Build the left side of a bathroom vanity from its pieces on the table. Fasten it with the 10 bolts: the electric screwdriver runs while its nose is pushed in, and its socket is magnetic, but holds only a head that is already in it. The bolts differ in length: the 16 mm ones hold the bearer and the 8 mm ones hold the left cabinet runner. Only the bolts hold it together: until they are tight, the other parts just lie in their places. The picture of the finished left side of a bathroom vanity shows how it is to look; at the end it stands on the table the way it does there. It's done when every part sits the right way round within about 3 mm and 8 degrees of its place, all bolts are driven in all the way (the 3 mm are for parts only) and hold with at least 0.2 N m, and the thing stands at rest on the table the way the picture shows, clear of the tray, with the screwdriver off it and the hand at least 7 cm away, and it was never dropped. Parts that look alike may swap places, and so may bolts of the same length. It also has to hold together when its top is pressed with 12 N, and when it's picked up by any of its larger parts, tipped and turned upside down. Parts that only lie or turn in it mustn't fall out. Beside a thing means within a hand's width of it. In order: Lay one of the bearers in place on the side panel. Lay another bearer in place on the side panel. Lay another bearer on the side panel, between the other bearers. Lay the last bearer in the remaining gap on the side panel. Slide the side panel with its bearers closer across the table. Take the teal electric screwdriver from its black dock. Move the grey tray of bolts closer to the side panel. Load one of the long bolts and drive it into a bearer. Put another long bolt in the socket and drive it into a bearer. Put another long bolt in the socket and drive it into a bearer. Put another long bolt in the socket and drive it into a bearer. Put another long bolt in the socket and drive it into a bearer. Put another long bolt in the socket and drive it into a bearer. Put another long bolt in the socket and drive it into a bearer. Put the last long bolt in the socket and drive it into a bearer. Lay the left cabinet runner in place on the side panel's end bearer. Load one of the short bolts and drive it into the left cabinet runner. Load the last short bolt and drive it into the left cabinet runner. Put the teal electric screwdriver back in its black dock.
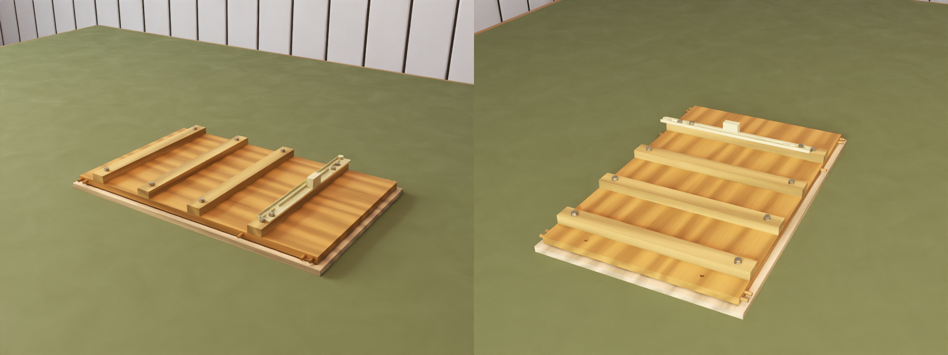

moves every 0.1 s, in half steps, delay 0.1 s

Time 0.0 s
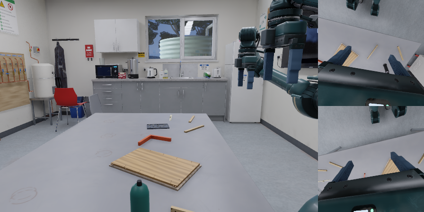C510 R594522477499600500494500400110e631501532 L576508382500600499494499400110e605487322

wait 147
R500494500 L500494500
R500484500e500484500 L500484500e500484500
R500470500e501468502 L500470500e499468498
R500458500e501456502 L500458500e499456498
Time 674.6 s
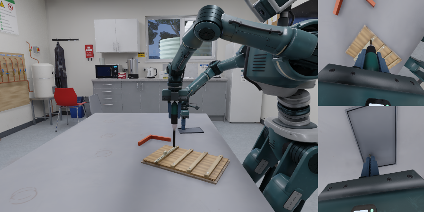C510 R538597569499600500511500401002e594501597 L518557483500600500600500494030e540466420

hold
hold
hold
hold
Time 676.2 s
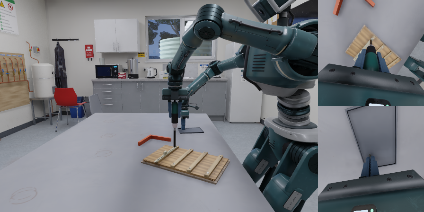C510 R538597569499600500510500401002e594501597 L518556482500600500600500493030e540465419

hold
hold
hold
hold
L500498500
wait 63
L498500501
L498502501
L501504502
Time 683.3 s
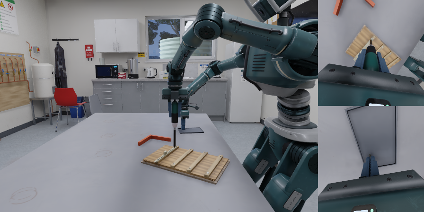C510 R538597569499600500510500401002e594501597 L518556482500600500600500493030e540465419

L501504502
L500506500
hold
hold
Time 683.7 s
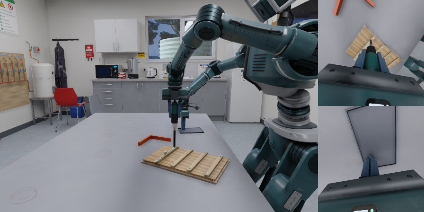C510 R538597569499600500510500401002e594501597 L518556483500600500600500493030e540466419

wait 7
L497504499
hold
L497504499
L497504499
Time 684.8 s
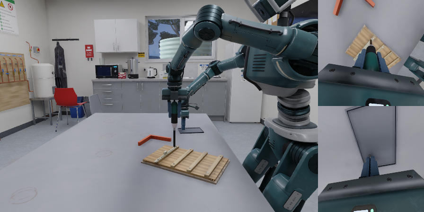C510 R538597569499600500511500401002e594501597 L518556482501600500600499493030e540466419

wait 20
L499504498
hold
hold
hold
hold
hold
hold
hold
hold
L502502499
L503502501
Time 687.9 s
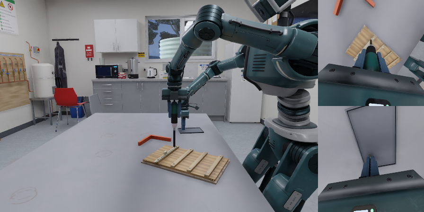C510 R538597569499600500510500401002e594501597 L518556482501600501600499493030e540466419

L503508501
L503512501
L502512499
L502512499
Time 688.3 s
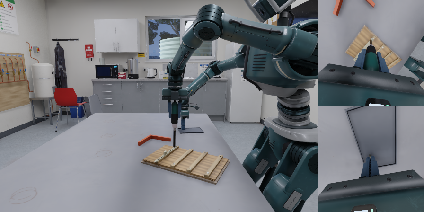C510 R538597569499600500510500401002e594501597 L518557483500600500600500493030e540466419

hold
hold
L503508501
L501510502
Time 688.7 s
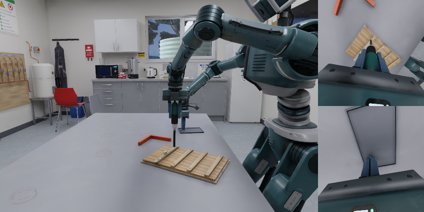C510 R538597569499600500510500401002e594501597 L518557482499600500600501493030e540466419

hold
L500508500
L499508498
L498508496
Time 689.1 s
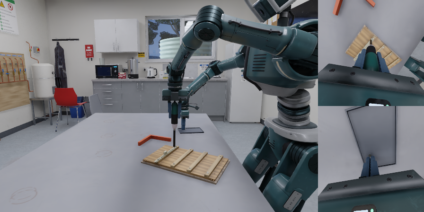C510 R538597569499600500511500401002e594501597 L518557483500600500600500493030e540466419

L501510497
L505508498
L506508499
hold
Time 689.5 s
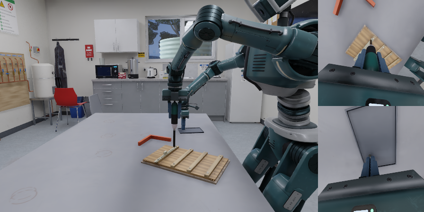C510 R538597569499600500511500401002e594501597 L518557482499600501600501493030e540466419

L505510502
L504508505
L502508504
L499510503
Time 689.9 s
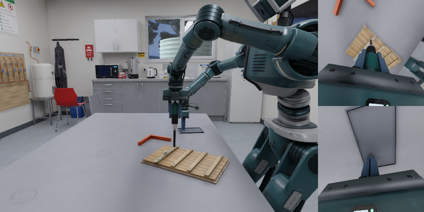C510 R538597569499600500510500401002e594501597 L518557483499600499600501493030e540466420

L498510501
hold
L499508498
L500508496
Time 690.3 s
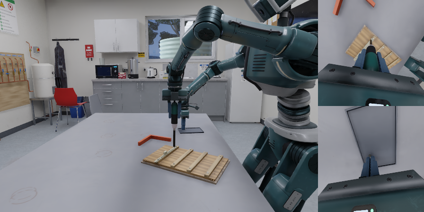C510 R538597569499600500510500401002e594501597 L518557483500600499600500493030e540466420

L503508497
hold
L504508498
L504508500
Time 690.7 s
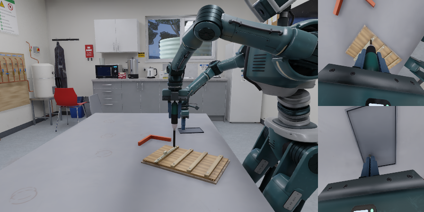C510 R538597569499600500510500401002e594501597 L518557482499600500600501493030e540466419

L503508501
hold
L500510500
hold
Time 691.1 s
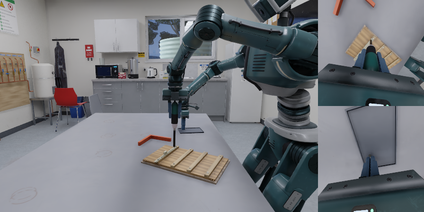C510 R538597569499600500510500401002e594501597 L518557483499600500600501493030e540466419

hold
hold
hold
hold
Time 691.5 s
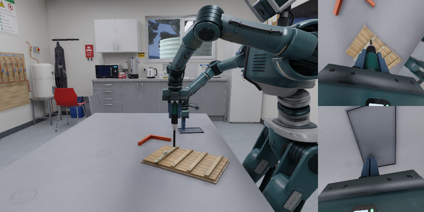C510 R538597569499600500510500401002e594501597 L518557483500600500600500493030e540466419

hold
hold
hold
hold
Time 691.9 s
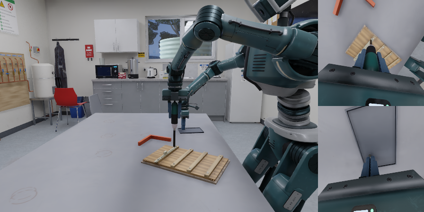C510 R538597569499600500510500401002e594501597 L518557483500600500600500493030e540466419

hold
hold
hold
hold
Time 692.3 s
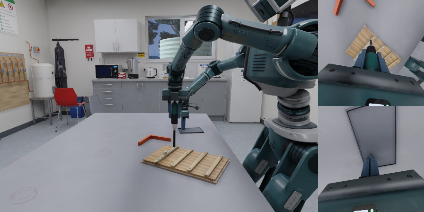C510 R538597569499600500511500401002e594501597 L518557483500600500600500493030e540466419

hold
hold
hold
hold
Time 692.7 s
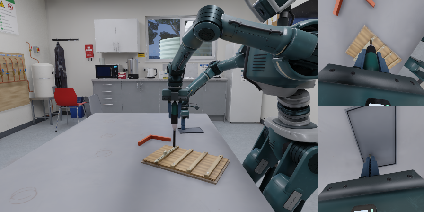C510 R538597569499600500510500401002e594501597 L518557483500600500600500493030e540466419

hold
hold
hold
hold
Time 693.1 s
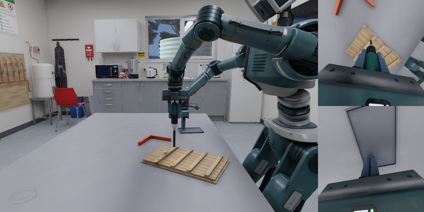C510 R538597569499600500510500401002e594501597 L518557483500600500600500493030e540466419

hold
hold
hold
hold
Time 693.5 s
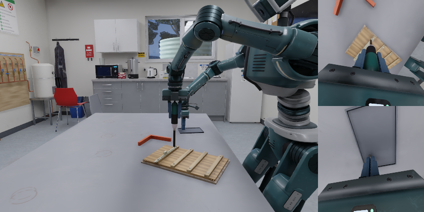C510 R538597569499600500510500401002e594501597 L518557483500600500600500493030e540466419

hold
hold
hold
hold
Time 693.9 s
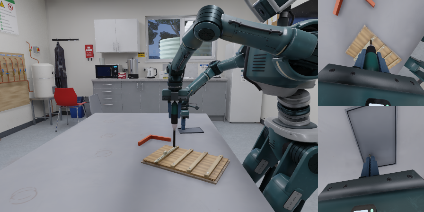C510 R538597569499600500510500401002e594501597 L518557483500600500600500493030e540466419

hold
hold
hold
hold
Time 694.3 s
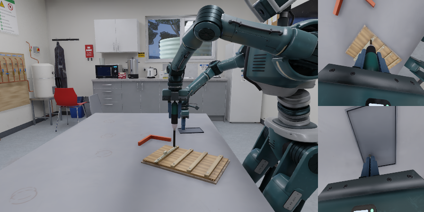C510 R538597569499600500510500401002e594501597 L518557483500600500600500493030e540466419

hold
hold
hold
hold
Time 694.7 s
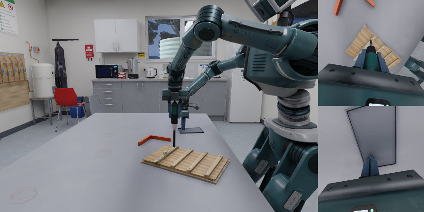C510 R538597569499600500510500401002e594501597 L518557483500600500600500493030e540466419

hold
hold
L502504499
L502500499
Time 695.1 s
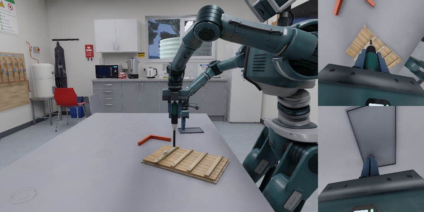C510 R538597569499600500510500401002e594501597 L518557483500600500600500493030e540466419

L502498499
L502498499
L502498499
hold
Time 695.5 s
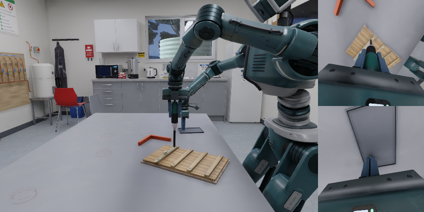C510 R538597569499600500510500401002e594501597 L518556482500600500600500493030e540466419

hold
L499498503
L502498504
L503498501
L504498498
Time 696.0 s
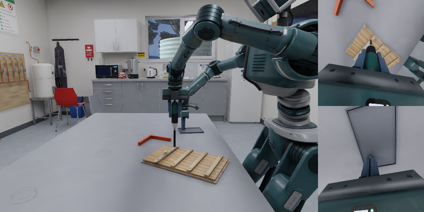C510 R538597569499600500510500401002e594501597 L518556483500600500600500493030e540465419

L502498495
L500498496
L497500497
L494500501
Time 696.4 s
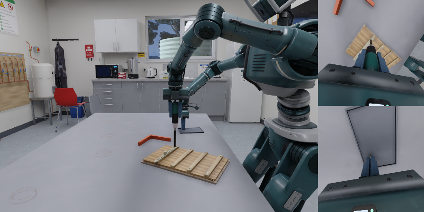C510 R538597569499600500510500401002e594501597 L518556482500600500600500493030e540465418

L493500503
L497500503
L502500504
L505500502
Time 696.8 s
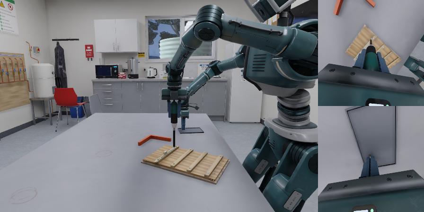C510 R538597569499600500510500401002e594501597 L517556482500600500600500493030e540466419

L506500499
L503500497
L500500496
L498500496
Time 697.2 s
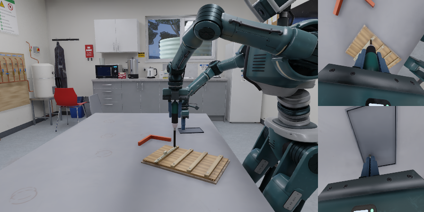C510 R538597569499600500511500401002e594501597 L518556482500600500600500493030e540466418

L496500500
L495500502
L498498505e503496512
L501498506
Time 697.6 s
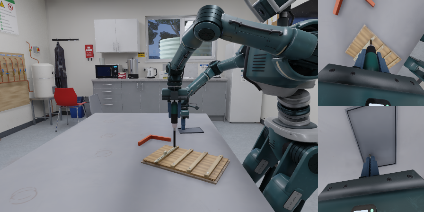C510 R538597569499600500511500401002e594501597 L518556482501600500600499493030e540466419

L502498505
L503498501
L503500497
hold
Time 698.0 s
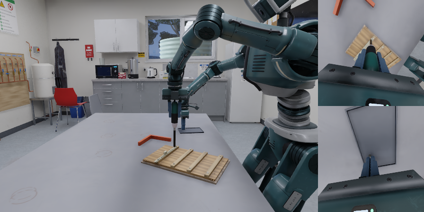C510 R538597569499600500510500401002e595501597 L518556483500600500600500493030e540465419

L500500500
L498500501
hold
hold
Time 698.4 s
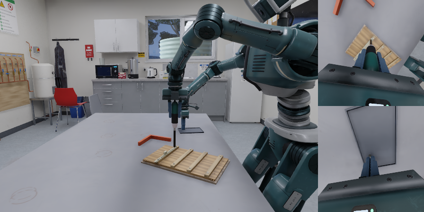C510 R538597569499600500510500401002e595501597 L518556482500600500600500493030e540465419

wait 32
L500502500
hold
L502504499
hold
L502506499
hold
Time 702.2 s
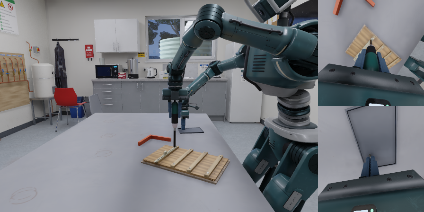C510 R538597569499600500510500401002e594501597 L518556482500600500600500493030e540465419

L503508501
hold
L503508501
hold
L502508499
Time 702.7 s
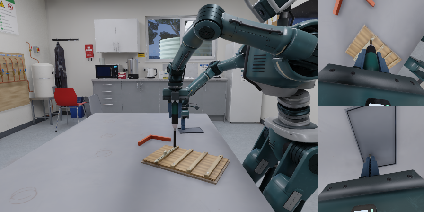C510 R538597569499600500510500401002e594502597 L518557482499600500600501493030e540465419

hold
L504508500
hold
hold
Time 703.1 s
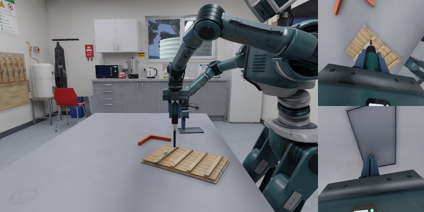C510 R538597569499600500511500401002e594502597 L518557482499600500600501493030e540465419

L503508501
hold
hold
hold
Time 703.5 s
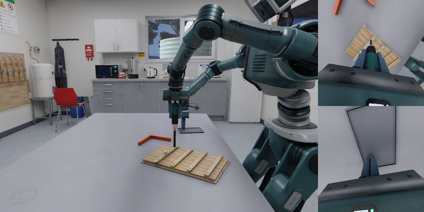C510 R538597569499600500511500401002e594502597 L518557482499600500600501493030e540465420

hold
hold
hold
hold
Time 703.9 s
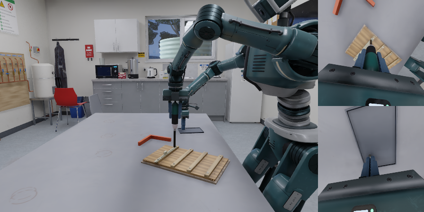C510 R538597569499600500511500401002e594502597 L518557482499600500600501493030e540465420

hold
hold
hold
hold
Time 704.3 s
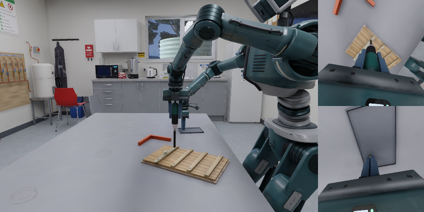C510 R538597569499600500510500401002e594502597 L518557482499600500600501493030e540465420

hold
hold
hold
hold
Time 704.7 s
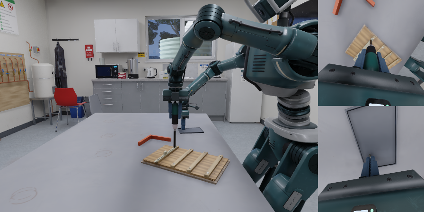C510 R538597569499600500510500401002e594502597 L518557482499600500600501493030e540465420

hold
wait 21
L503508501
hold
L503508501
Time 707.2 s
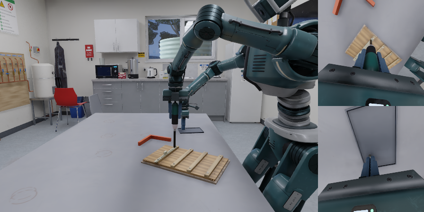C510 R538597569499600500510500401002e594502597 L518557482499600500600501493030e540466420

hold
hold
hold
L502508499
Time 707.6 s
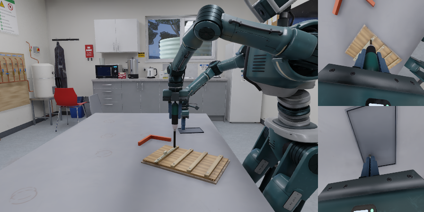C510 R538597569499600500510500401002e594502597 L518557482499600500600501493030e540466420

hold
L503508501
L504508500
hold
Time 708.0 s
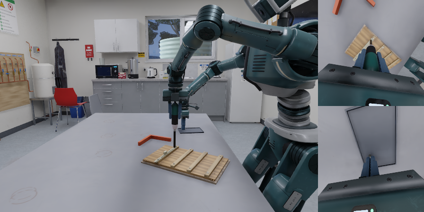C510 R538597569499600500510500401002e594502597 L518558482499600500600501494030e540466420

L504508498
hold
L502510499
hold
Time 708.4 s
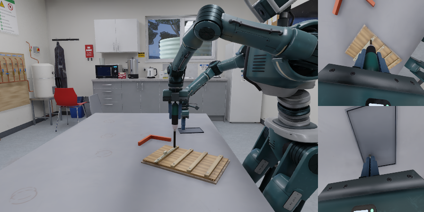C510 R538597569499600500510500401002e594502597 L518558482499600500600501493030e540466419

hold
hold
hold
hold
L502510499
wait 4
L502510499
hold
hold
L503510501
hold
hold
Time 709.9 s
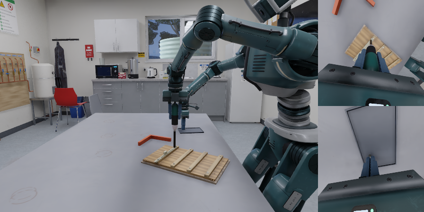C510 R538597569499600500510500401002e594502597 L518558482499600500600501493030e540466420

hold
hold
hold
hold
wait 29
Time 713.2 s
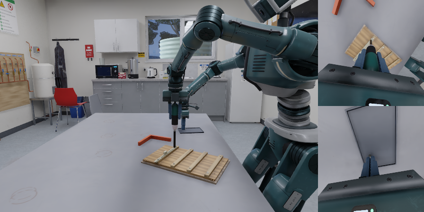C510 R538597569499600500510500401002e594502597 L518558482499600500600501493030e540466420

R500498500 L502508499
R500490500 L500504500
R500476500 L498498501
R498460496500502500500 L498496501
R494452487497506499500 L498496495504500498500
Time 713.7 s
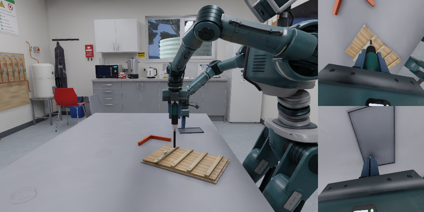C510 R538594569499600500510500401002e596500598 L518557482500600500600500493030e540466419

R484454470496514500500 L497498477516500497500
R477462449491524500500 L496500462530502498500
R469472430487534501500e468496488 L497502453534502498500
R465480419485540500500 L495504454533500496500
